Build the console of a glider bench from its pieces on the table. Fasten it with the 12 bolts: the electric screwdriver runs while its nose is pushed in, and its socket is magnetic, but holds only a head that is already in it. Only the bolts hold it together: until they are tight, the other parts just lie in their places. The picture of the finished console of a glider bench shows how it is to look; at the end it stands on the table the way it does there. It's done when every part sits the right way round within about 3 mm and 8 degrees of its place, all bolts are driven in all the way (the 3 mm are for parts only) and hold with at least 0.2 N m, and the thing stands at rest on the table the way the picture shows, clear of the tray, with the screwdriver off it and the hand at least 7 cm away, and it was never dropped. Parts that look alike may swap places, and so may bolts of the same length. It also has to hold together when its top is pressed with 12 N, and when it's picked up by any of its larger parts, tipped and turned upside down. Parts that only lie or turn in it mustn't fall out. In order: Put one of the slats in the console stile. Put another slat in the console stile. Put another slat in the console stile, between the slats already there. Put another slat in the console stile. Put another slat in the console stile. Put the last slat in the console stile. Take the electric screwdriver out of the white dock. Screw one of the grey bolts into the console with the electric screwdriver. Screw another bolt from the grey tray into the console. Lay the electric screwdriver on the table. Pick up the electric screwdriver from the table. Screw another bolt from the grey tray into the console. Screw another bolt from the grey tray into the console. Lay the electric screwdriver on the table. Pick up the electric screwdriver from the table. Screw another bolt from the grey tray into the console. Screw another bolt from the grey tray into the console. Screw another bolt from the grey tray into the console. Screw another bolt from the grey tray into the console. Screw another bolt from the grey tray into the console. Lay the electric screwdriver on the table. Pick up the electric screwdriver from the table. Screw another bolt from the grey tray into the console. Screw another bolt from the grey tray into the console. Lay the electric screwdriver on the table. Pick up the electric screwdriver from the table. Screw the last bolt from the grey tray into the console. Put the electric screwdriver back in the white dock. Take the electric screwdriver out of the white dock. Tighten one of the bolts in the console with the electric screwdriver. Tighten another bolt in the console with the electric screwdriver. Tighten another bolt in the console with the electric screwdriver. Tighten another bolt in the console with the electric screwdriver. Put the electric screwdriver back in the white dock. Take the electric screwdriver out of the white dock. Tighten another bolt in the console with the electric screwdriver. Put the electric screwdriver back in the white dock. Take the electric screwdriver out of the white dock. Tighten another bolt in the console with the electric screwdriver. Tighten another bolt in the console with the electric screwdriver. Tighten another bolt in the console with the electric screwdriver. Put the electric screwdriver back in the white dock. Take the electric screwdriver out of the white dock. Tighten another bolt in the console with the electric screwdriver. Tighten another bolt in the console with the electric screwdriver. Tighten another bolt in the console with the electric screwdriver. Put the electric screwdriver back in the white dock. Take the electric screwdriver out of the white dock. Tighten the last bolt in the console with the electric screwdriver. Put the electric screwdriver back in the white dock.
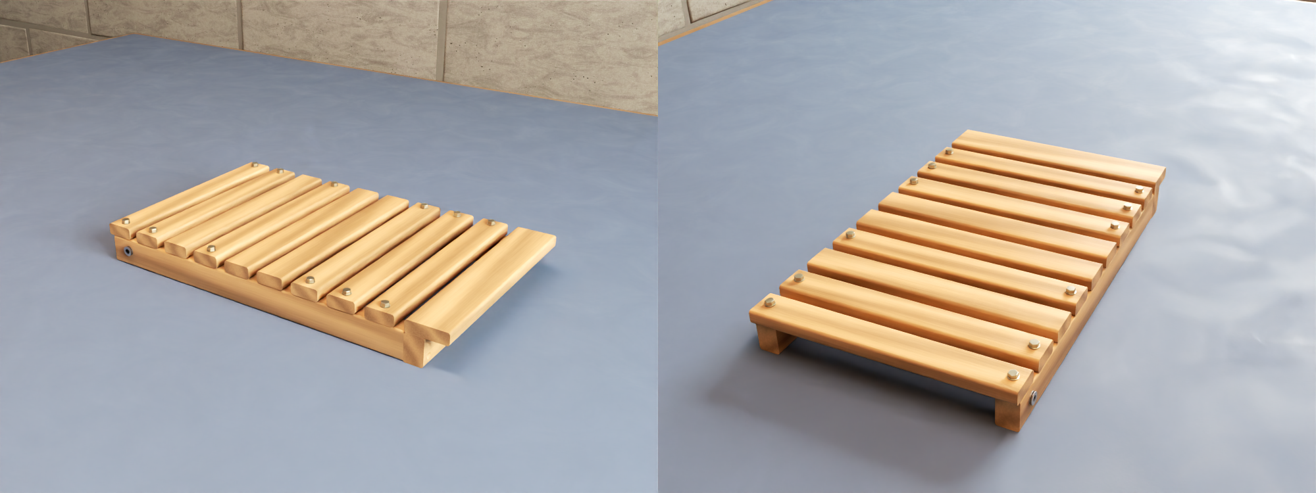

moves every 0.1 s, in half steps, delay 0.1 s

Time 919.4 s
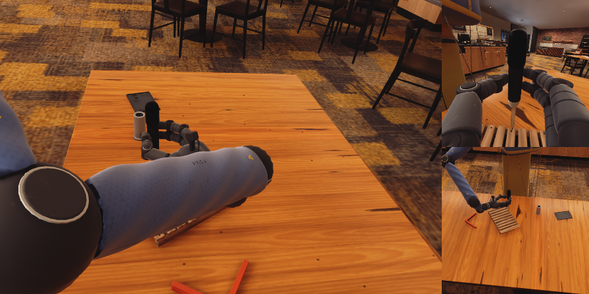C536 R472628436429502570570500571023t500477676i515522678m485522678e464562305

hold
hold
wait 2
R496500502
R496502502
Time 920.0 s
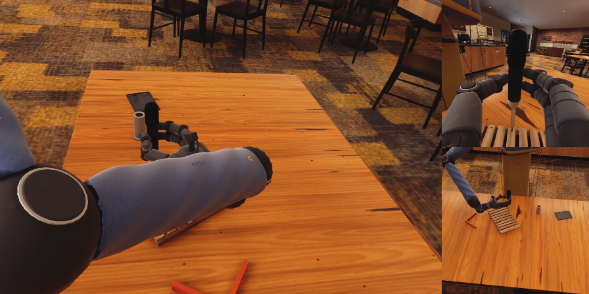C536 R472628436429502570570500571023t500477676i515522678m485522678e464562305

R498504501
R497502499
R496500500
hold
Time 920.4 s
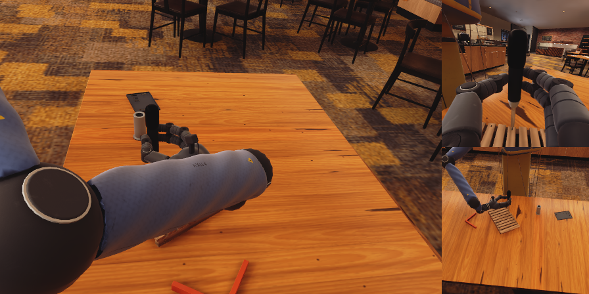C536 R473629436429502571571500571023t500477676i515522678m485522678e464563306

hold
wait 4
R496500502
R496502502
R495502504
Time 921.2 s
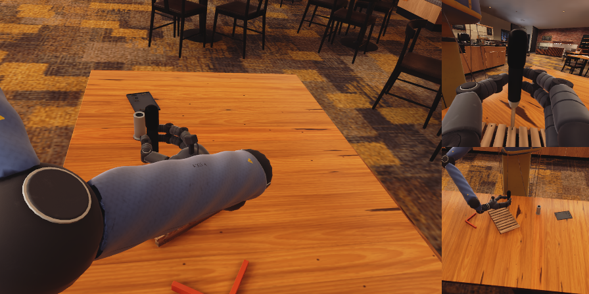C536 R472630436429502570570500571023t500477676i515522678m485522678e464563306

R494500507
R493502505
R494502502
R496500502
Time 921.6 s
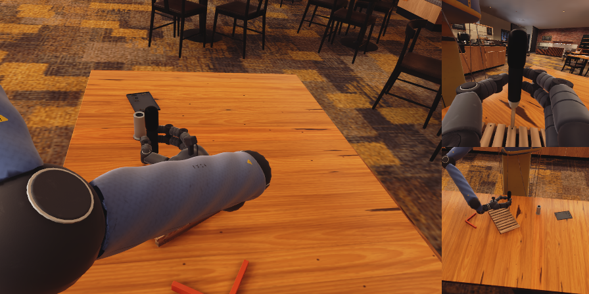C536 R472631436429502570570500571023t500477676i515522678m485522678e464564307

hold
hold
hold
hold
hold
